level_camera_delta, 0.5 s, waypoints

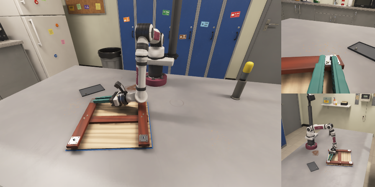R -241 388 573, -96 20 20, 20 0 98, 12. Camera 434, -1 52 85, 100 2 0

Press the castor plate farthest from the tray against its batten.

R518485495499501495505
